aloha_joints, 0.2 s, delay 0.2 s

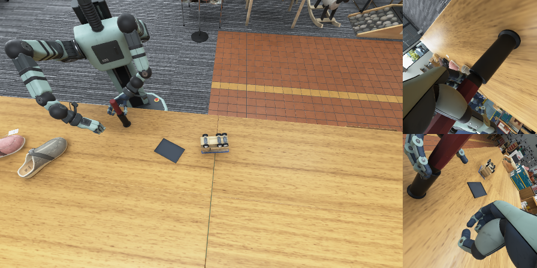R joints 137 21 9 89 -16 -33 -60, 568 -174 127, 0 0 -100, 50 87 0, 0, tips 15 30 90, 15 49 91, 5 37 62, -8 34 55. L joints 136 -11 3 111 -58 14 -148, 504 -59 136, 80 -50 -32, 59 74 33, 81, tips 13 11 103, 18 -88 105, 3 -90 105, -10 -90 102. Torso joints 606. Base. Camera 1245 127 983, -45 18 -87, 40 92 -1
[2.376, -0.186, 0.050, 1.937, -1.017, 0.236, -2.584, 1.00, 0.013, 0.011, 0.103, 0.018, -0.088, 0.105, 0.003, -0.090, 0.105, -0.010, -0.090, 0.102, 2.383, 0.358, 0.156, 1.547, -0.283, -0.579, -1.042, 0.00, 0.015, 0.030, 0.090, 0.015, 0.049, 0.091, 0.005, 0.037, 0.062, -0.008, 0.034, 0.055, 0.606, 0.000, 0.000, 0.000]

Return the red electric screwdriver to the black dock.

[2.493, -0.134, 0.002, 2.188, -1.090, 0.235, -2.741, 1.00, 0.013, 0.010, 0.104, 0.018, -0.090, 0.105, 0.003, -0.090, 0.105, -0.010, -0.089, 0.102, 2.382, 0.358, 0.156, 1.547, -0.283, -0.579, -1.041, 0.00, 0.015, 0.031, 0.090, 0.015, 0.049, 0.091, 0.005, 0.037, 0.062, -0.008, 0.033, 0.056, 0.606, 0.000, 0.000, 0.000]
